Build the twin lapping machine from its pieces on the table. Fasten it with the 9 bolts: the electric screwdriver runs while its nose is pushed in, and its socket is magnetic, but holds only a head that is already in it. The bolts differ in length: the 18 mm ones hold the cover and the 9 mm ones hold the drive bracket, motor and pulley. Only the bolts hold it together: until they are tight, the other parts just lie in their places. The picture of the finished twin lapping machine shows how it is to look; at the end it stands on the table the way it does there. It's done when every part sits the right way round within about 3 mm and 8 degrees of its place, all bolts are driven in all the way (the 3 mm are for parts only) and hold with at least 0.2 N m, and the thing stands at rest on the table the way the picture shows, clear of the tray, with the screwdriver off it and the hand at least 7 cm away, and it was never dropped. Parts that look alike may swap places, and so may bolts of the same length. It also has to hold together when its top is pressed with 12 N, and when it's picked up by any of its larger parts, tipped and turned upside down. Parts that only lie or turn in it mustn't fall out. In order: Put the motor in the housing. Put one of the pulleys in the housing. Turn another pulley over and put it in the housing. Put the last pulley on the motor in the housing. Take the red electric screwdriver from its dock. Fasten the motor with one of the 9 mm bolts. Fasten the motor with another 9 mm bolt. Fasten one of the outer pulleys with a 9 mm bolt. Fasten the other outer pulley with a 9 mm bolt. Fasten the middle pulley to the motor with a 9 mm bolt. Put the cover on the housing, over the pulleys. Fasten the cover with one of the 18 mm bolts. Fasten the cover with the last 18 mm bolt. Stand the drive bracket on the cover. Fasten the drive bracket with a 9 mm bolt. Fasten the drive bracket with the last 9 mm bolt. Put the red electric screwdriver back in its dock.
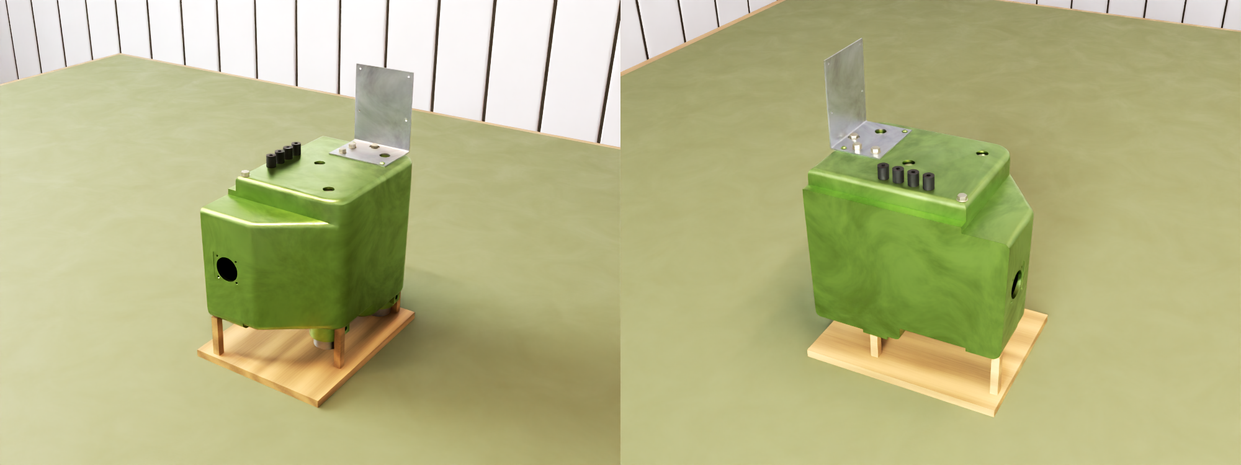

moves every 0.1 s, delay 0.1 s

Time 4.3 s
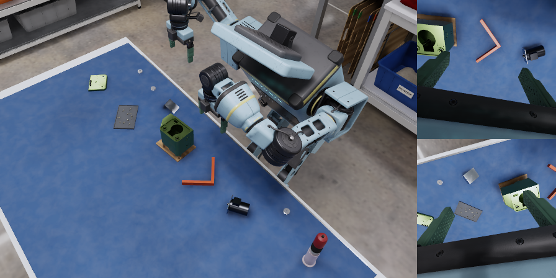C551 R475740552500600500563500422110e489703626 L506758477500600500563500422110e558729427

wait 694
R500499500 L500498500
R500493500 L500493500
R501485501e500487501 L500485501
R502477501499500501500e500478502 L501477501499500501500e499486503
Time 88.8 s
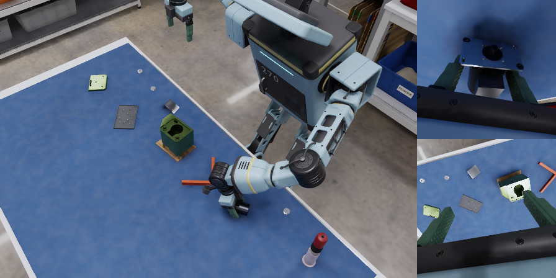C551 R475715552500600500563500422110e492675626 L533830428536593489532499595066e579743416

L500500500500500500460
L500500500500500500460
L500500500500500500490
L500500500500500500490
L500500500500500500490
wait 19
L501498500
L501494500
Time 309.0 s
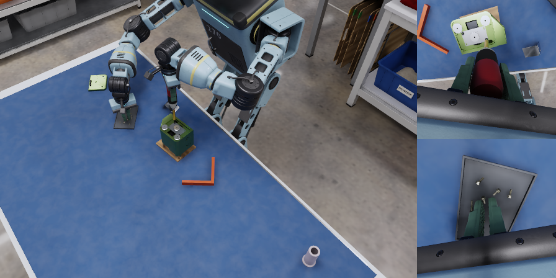C551 R407831546500600501409500458005e420759620 L467761513500600500468500595037e534720478

R501500500
hold
hold
hold
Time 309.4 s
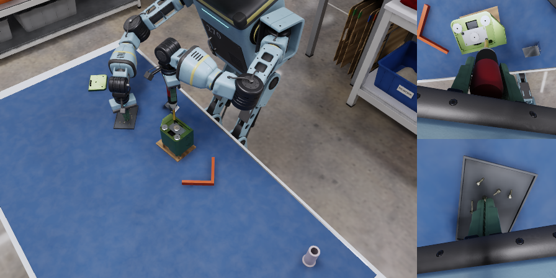C551 R407831546500600501409500458001e420759620 L467761513500600500468500595037e534720478

hold
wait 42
L500500500
L500502500
L500504500
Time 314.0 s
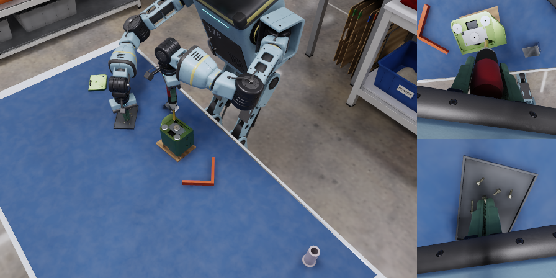C551 R407831546500600501409500458001e420759620 L467761513500600500468500595037e534720478

L500504501
L500503501
L500503501
L500504500
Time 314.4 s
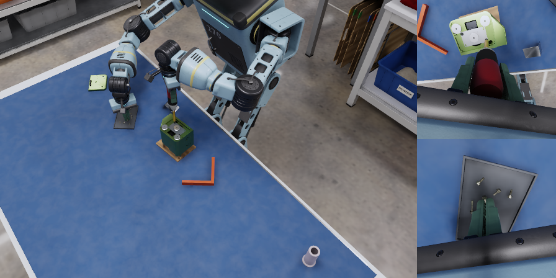C551 R407831546500600501409500458001e420759620 L467764513500600500468500595037e534721478

L500504500
L500504500
L500504500
L500503500
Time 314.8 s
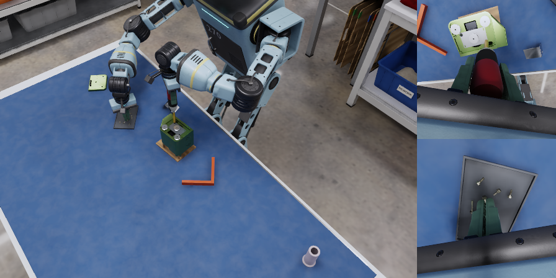C551 R407831546500600501409500458001e420759620 L467766513500600499468501595037e534722477

L500499500
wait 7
L500499501
L499499502
L498500502
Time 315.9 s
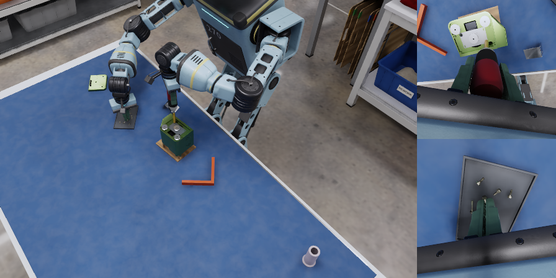C551 R407831546500600501409500458001e420759620 L467766513500600499468501595037e534723477

L497500502
hold
L498499502
hold
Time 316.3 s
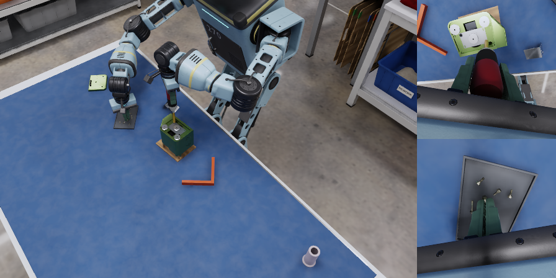C551 R407831546500600501409500458001e420759620 L466766513501600499468502595037e533722478

L499500501
hold
L500500500
L501499499
L502500499
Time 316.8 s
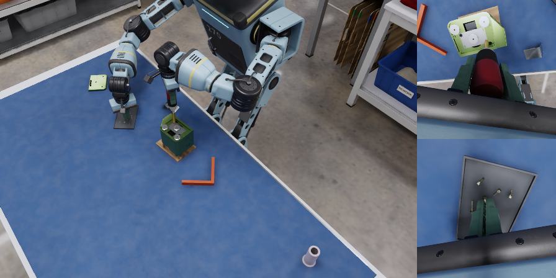C551 R407831546500600501409500458001e420759620 L466766514501600499468501595037e533722478

hold
hold
hold
hold
Le498514501
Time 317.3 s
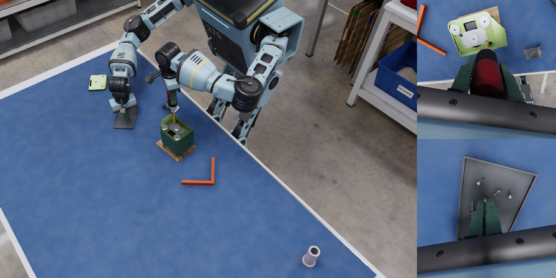C551 R407831546500600501409500458001e420759620 L466766513500600499468501595037e534723478

hold
hold
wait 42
L500502500
L500504500
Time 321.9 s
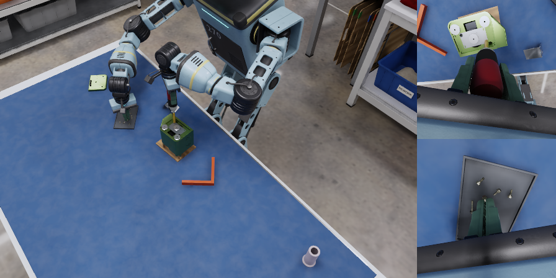C551 R407831546500600501409500458001e420759620 L466766513500600499468501595037e533726478

L500505500
L500505500
L500505500
L500505500
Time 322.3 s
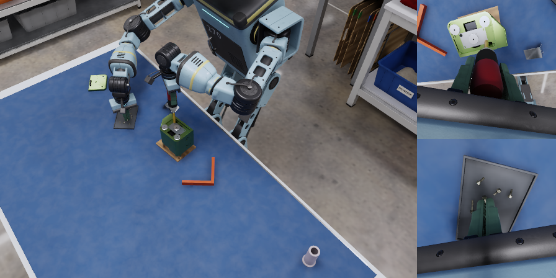C551 R407831546500600501409500458001e420759620 L466767513500600499468501595037e533726478

L500506500
hold
L500506500
hold
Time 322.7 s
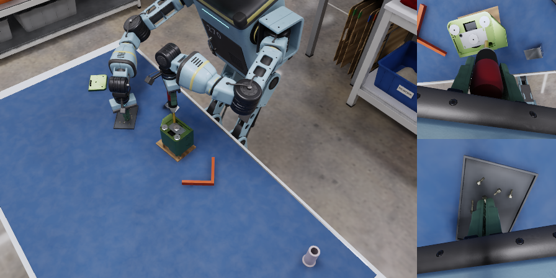C551 R407831546500600501409500458001e420759620 L466767513500600499468501595037e533727478

hold
L500506500
L500507500
hold
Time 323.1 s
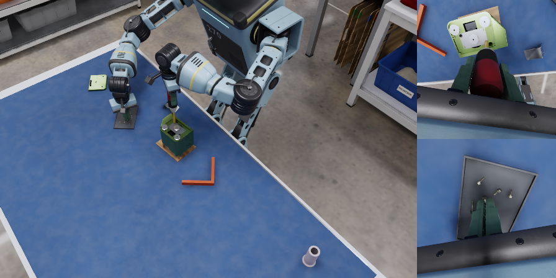C551 R407831546500600501409500458001e420759620 L466767513500600499468501595037e533727478

hold
hold
hold
hold
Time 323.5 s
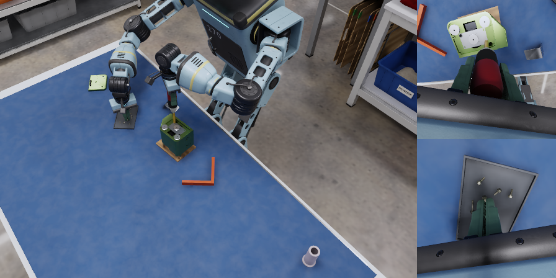C551 R407831546500600501409500458001e420759620 L466767513500600499468501595037e533727478

hold
hold
hold
L500506500
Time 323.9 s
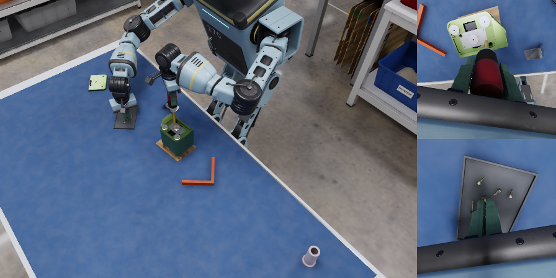C551 R407831546500600501409500458001e420759620 L466768513500600499468501595037e533727478

hold
L500507500
hold
hold
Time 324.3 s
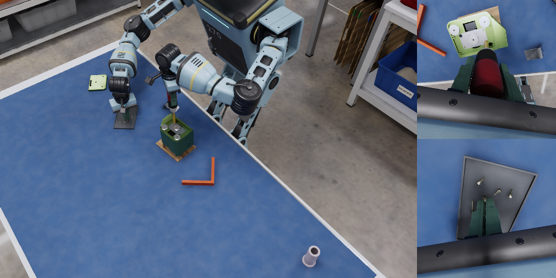C551 R407831546500600501409500458001e420759620 L466768513500600499468501595037e533727478

hold
hold
hold
hold
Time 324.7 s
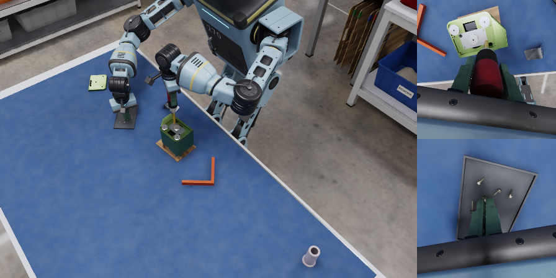C551 R407831546500600501409500458001e420759620 L466768513500600499468501595037e533727478

hold
L500507500
hold
hold
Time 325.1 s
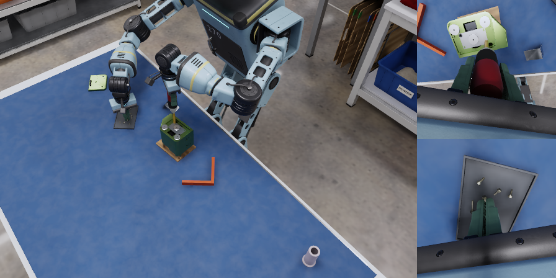C551 R407831546500600501409500458001e420759620 L466768513500600499467501594037e533727478

hold
hold
Le497528504
hold
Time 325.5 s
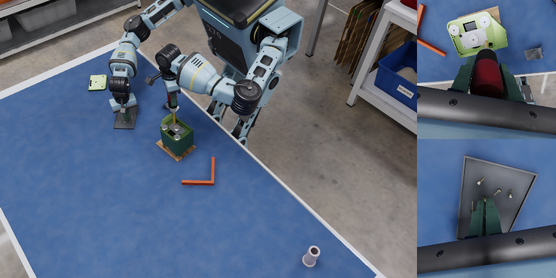C551 R407831546500600501409500458001e420759620 L466768513500600499468501595037e533727478

L500504500
L500501500e502496499
L500497500e502490498
L499494500
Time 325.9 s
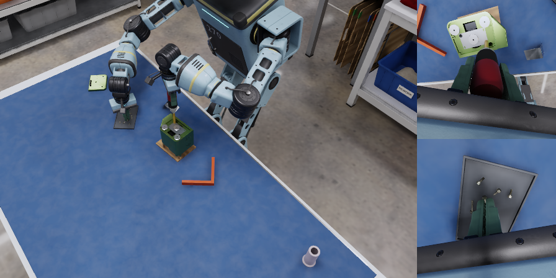C551 R407831546500600501409500458001e420759620 L466767513500600499468501595037e532732479

R500498500 L499495500e501490499
R500493500 L500492500e501486499
R503488499498500499500 L498488502500499501500e500482499
R507485498495499497500 L496486504500497500500e496480501
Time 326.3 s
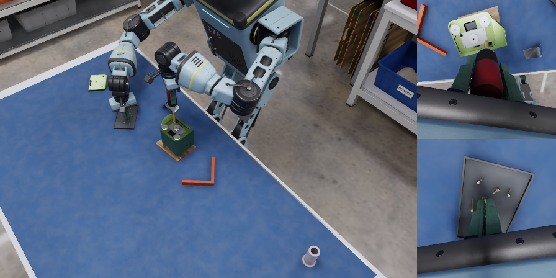C551 R407829546500600500409500458001e420758620 L466765513500600500468500595037e533728478

R510483494491498494500 L489482507500493500500e490475505
R513483491488497491500 L482480511500489500500
R516485492486497490500 L477481514500485500500
R517484491484497490500 L475482517500483500500e475482517
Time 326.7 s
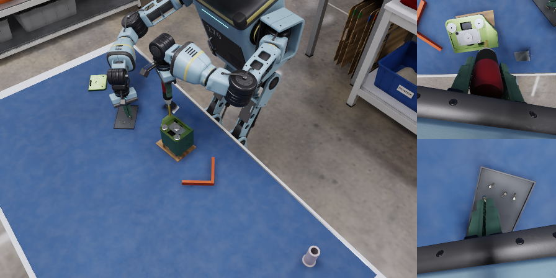C551 R412822543510599486411503455001e417758626 L461758517500600500456500590037e528719480

R517484491483497490500 L473482518500482500500e476474520
R517484491484497490500 L472481518500482500500
R517483491484496490500 L473481517500483501500
R519485491484496489500 L476485516500485500500
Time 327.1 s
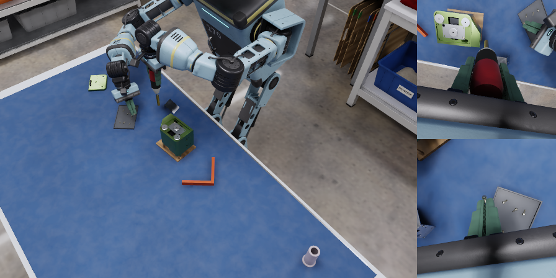C551 R419815540525590465413504450001e416761634 L449750524500600500434500575037e518710489

R517483491484497490500 L481487512500488500500
R517483492484497490500 L488491508500492500500
R517482492484496490500 L494495504500496501500
R518482492484496489500
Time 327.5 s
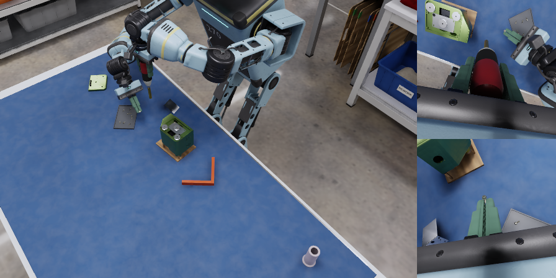C551 R426808536540574447417505444001e417765641 L442746529501600500423500564037e510706496

R518482492484497489500 L500499500500500500500
R517482493484497490500
R517481493483497490500
R517481493483497490500
